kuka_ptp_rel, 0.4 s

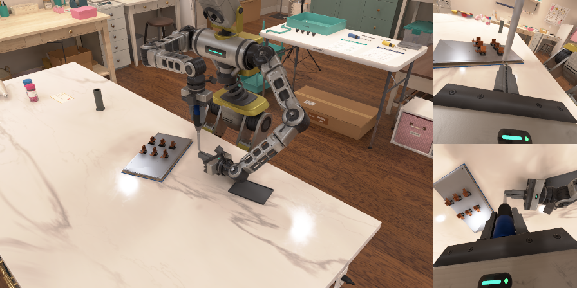R joints 92 -11 -84 76 -88 96 -103, 366 140 988, -2 -1 -100, -18 98 0, 31. L joints 46 56 -90 81 -8 65 -130, 360 150 818, -9 -99 -10, -100 9 0, 2. Torso joints 400. Base. Camera 1246 1035 1683, -62 -56 -54, -67 74 0

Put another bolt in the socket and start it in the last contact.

R: PTP_REL {A1 -0.42, A2 0.73, A3 -0.27, A4 2.01, A5 -0.16, A6 -0.31, A7 1.24}
R: GRIP(0.0)
L: PTP_REL {A1 -2.03, A2 -1.92, A3 1.17, A4 -3.17, A5 2.29, A6 3.65, A7 -2.24}
L: GRIP(0.0)
